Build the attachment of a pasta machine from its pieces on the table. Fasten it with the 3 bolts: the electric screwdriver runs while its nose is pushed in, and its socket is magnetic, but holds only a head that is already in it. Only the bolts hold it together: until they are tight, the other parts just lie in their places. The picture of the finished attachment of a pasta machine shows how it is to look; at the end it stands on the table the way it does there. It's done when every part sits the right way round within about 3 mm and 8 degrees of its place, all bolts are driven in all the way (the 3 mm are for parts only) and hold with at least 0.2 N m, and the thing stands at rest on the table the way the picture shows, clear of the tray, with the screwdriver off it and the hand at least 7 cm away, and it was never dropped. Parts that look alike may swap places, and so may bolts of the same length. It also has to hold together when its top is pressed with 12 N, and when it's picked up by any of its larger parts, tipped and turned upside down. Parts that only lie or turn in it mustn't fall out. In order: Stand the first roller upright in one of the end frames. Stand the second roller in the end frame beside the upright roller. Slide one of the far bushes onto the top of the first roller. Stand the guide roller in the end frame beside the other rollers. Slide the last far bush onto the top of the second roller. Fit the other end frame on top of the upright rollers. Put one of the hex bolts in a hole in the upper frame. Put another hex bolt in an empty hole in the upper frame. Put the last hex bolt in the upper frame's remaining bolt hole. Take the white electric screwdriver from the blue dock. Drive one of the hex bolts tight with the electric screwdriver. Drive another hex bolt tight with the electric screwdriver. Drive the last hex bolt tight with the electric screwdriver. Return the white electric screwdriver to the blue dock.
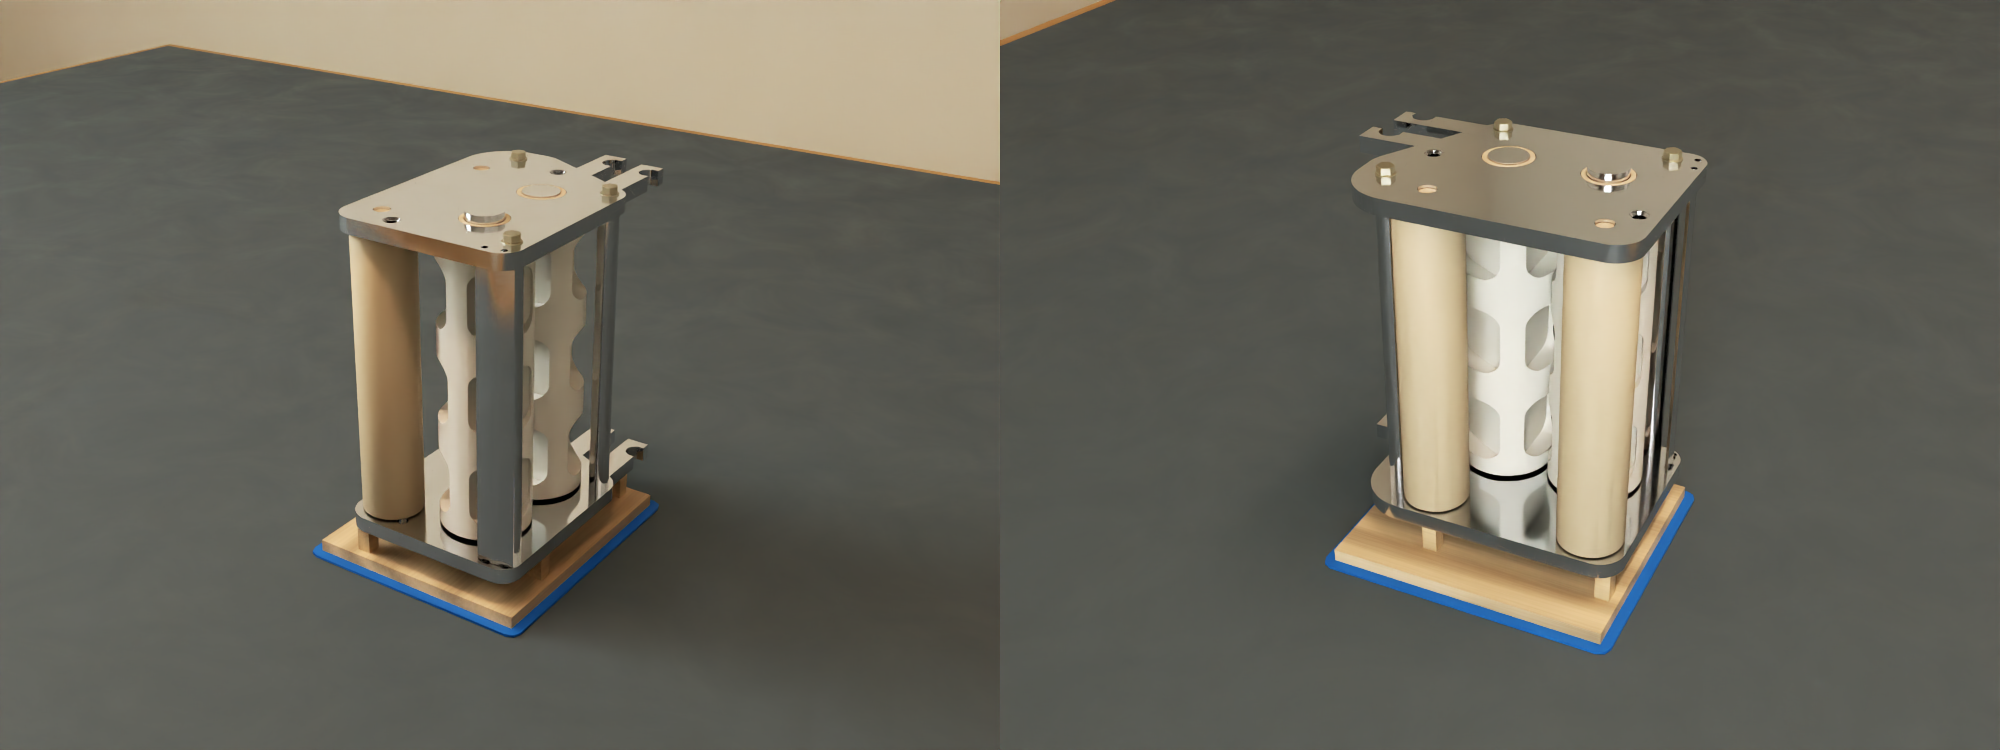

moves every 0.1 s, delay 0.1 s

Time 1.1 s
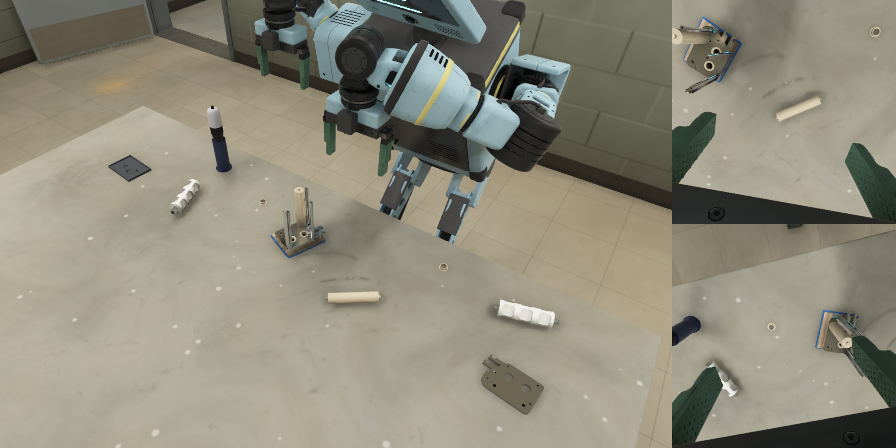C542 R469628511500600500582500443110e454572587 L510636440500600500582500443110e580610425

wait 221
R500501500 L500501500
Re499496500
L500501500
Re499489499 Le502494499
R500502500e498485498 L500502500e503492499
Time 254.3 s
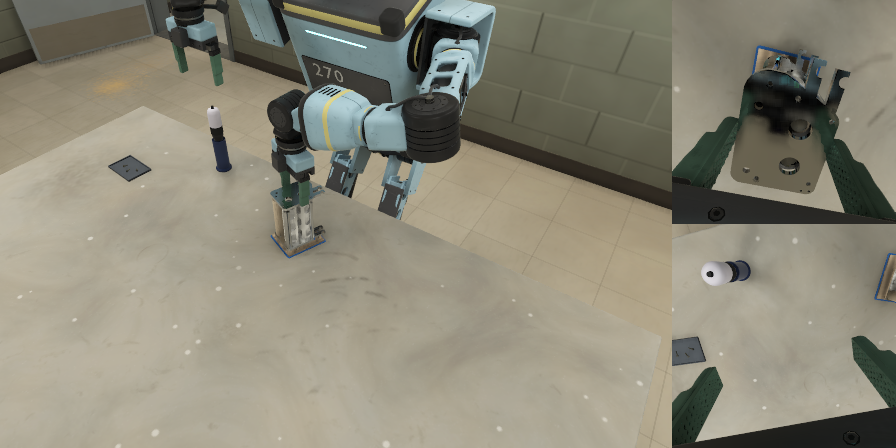C542 R419628515500600500582500443110e403549587 L475678467500600500556500417075e541608427

L500505500
L500504500
L500504500
L501503500e500498501
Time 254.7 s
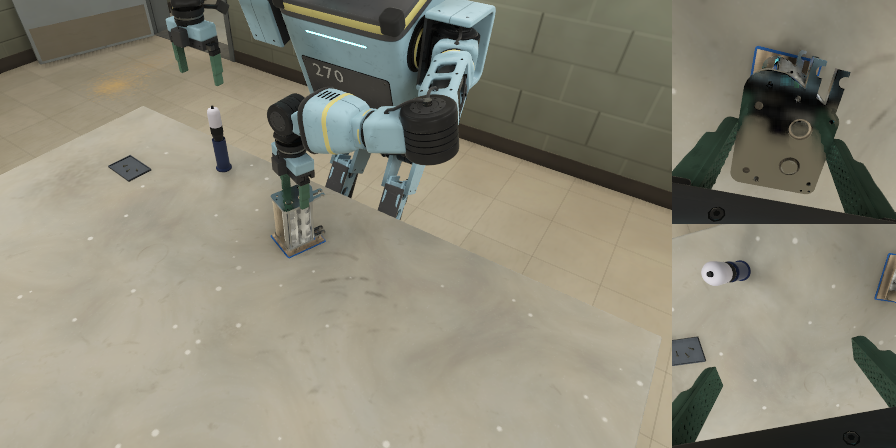C542 R419628515500600500582500443110e403549587 L475680467500600500556500417075e541609428

L501503500
L500499500
hold
hold
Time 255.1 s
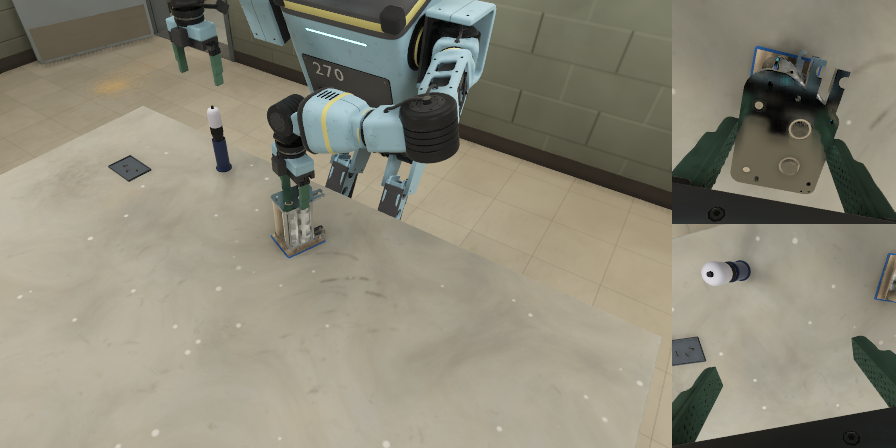C542 R419628515500600500582500443110e403548587 L475680467500600500556500417075e541609428

hold
hold
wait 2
L500500500500500500514
L501500500500500500511
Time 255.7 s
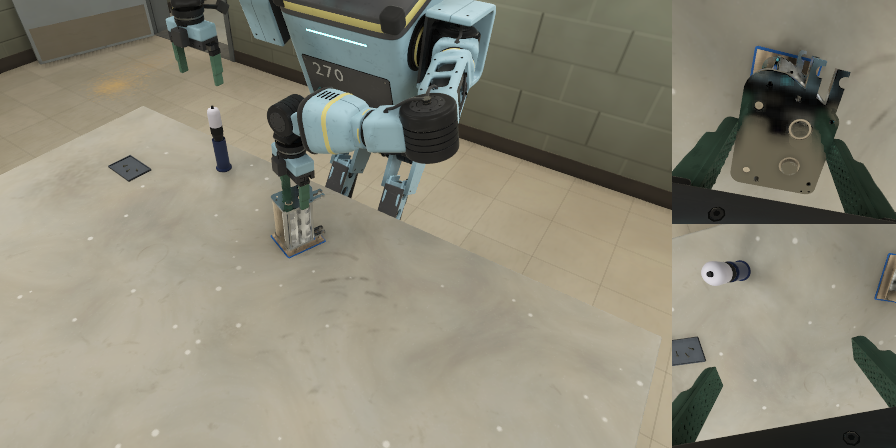C542 R419628515500600500582500443110e403548587 L475680467500600500556500417075e541609428

hold
hold
hold
L499498500
L499494500
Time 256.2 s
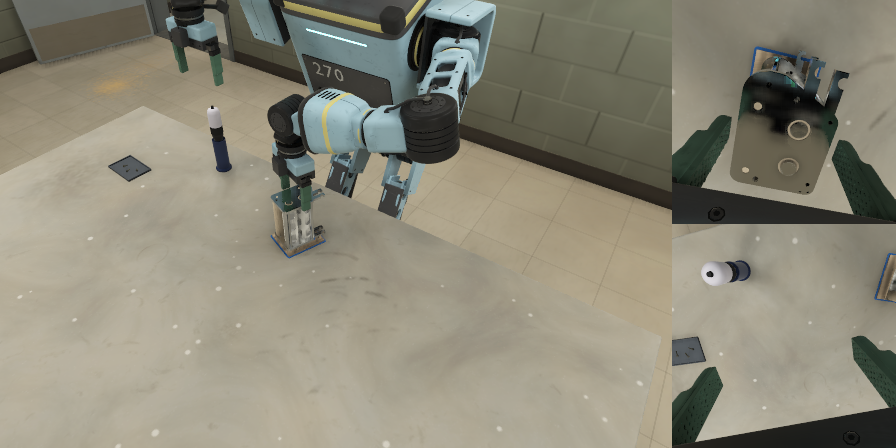C542 R419628515500600500582500443110e403548587 L476680467500600500556500417086e541609428

L500487500
L500480501
L499474500
L499472500
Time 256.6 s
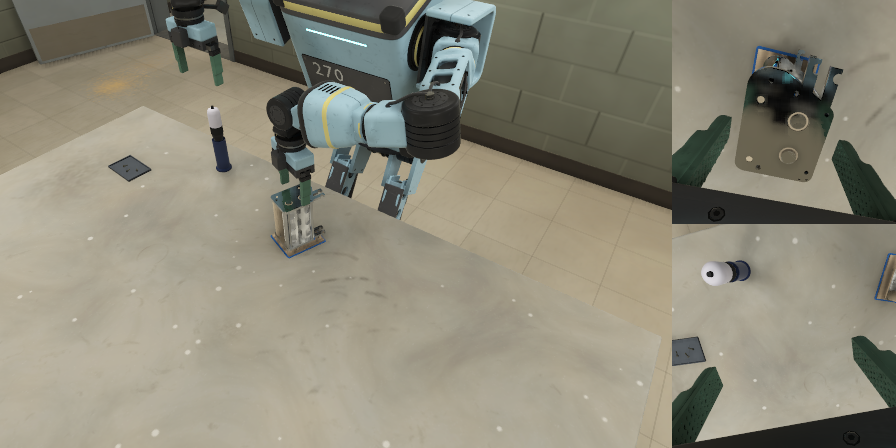C542 R419628515500600500582500443110e403548587 L475675467500600500556500417086e541606428

L500477500
L500483500
L501491500
hold
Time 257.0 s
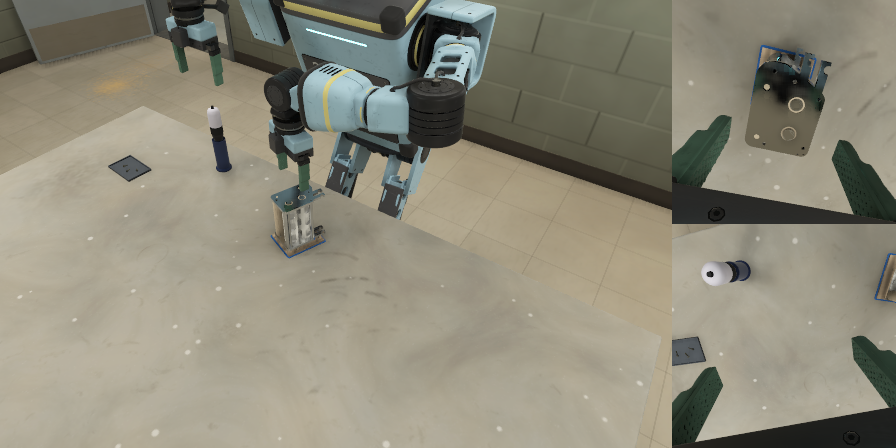C542 R419628515500600500582500443110e403548587 L475665467500600500556500417086e542601428

L500500500
hold
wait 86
L499499500500499500500
L498498498500497500500
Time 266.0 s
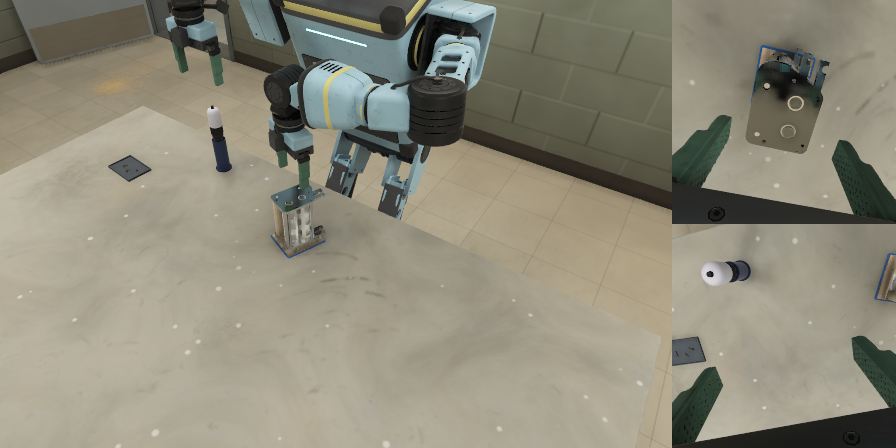C542 R419628515500600500582500443110e403548587 L475664467500600500556500417086e542600428

L496496496501495500500
L493495494502491500500
L490494491502488500500
L487494489502485500500
